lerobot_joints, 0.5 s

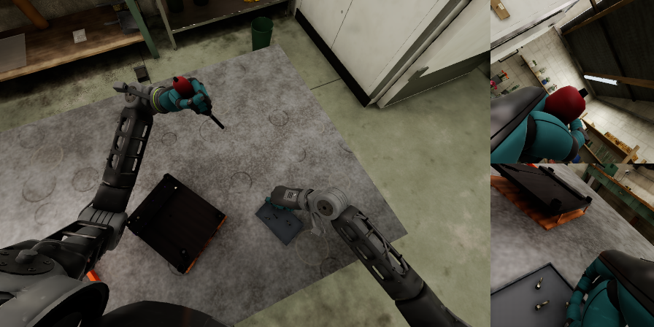R joints 29 38 -62 106 71 -55 -41, 369 -31 11, -4 5 -100, 0 100 5, 0, tips 18 42 105, 19 54 107, 6 45 63, -10 44 56. L joints 5 23 10 104 130 -81 13, 415 208 367, -52 -84 17, -83 46 -31, 0, tips 35 -64 103, 20 -39 67, 5 -38 67, -9 -35 61. Torso joints 357. Base. Camera 211 22 735, 33 14 -93, 40 -92 0
{"right_j1.pos": 29.4, "right_j2.pos": 38.4, "right_j3.pos": -62.4, "right_j4.pos": 106.1, "right_j5.pos": 70.6, "right_j6.pos": -55.5, "right_j7.pos": -40.9, "right_grip.pos": 0, "right_thumb_x.pos": 18.1, "right_thumb_y.pos": 41.7, "right_thumb_z.pos": 105.3, "right_index_x.pos": 19.3, "right_index_y.pos": 54.2, "right_index_z.pos": 107.1, "right_middle_x.pos": 6.3, "right_middle_y.pos": 45.4, "right_middle_z.pos": 62.6, "right_ring_x.pos": -9.9, "right_ring_y.pos": 43.6, "right_ring_z.pos": 55.7, "left_j1.pos": 5.4, "left_j2.pos": 22.8, "left_j3.pos": 10.2, "left_j4.pos": 104.5, "left_j5.pos": 130.3, "left_j6.pos": -81.4, "left_j7.pos": 12.6, "left_grip.pos": 0, "left_thumb_x.pos": 34.7, "left_thumb_y.pos": -64.3, "left_thumb_z.pos": 102.9, "left_index_x.pos": 20.1, "left_index_y.pos": -38.6, "left_index_z.pos": 67.0, "left_middle_x.pos": 5.2, "left_middle_y.pos": -37.8, "left_middle_z.pos": 66.6, "left_ring_x.pos": -9.3, "left_ring_y.pos": -34.8, "left_ring_z.pos": 60.8, "t1.pos": 356.9, "forward.pos": 0.0, "left.pos": 0.0, "turn_left.pos": 0.0}

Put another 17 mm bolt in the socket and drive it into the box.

{"right_j1.pos": 29.4, "right_j2.pos": 38.4, "right_j3.pos": -62.4, "right_j4.pos": 106.1, "right_j5.pos": 70.6, "right_j6.pos": -55.5, "right_j7.pos": -40.9, "right_grip.pos": 0, "right_thumb_x.pos": 18.7, "right_thumb_y.pos": 45.7, "right_thumb_z.pos": 102.9, "right_index_x.pos": 20.0, "right_index_y.pos": 50.1, "right_index_z.pos": 104.7, "right_middle_x.pos": 6.3, "right_middle_y.pos": 45.0, "right_middle_z.pos": 62.9, "right_ring_x.pos": -9.9, "right_ring_y.pos": 43.2, "right_ring_z.pos": 56.0, "left_j1.pos": 5.6, "left_j2.pos": 22.9, "left_j3.pos": 10.2, "left_j4.pos": 104.5, "left_j5.pos": 130.2, "left_j6.pos": -81.4, "left_j7.pos": 12.5, "left_grip.pos": 0, "left_thumb_x.pos": 33.9, "left_thumb_y.pos": -65.8, "left_thumb_z.pos": 102.0, "left_index_x.pos": 22.0, "left_index_y.pos": -46.6, "left_index_z.pos": 57.0, "left_middle_x.pos": 6.2, "left_middle_y.pos": -44.3, "left_middle_z.pos": 58.4, "left_ring_x.pos": -10.4, "left_ring_y.pos": -42.2, "left_ring_z.pos": 55.2, "t1.pos": 357.0, "forward.pos": -0.1, "left.pos": -0.1, "turn_left.pos": 0.0}
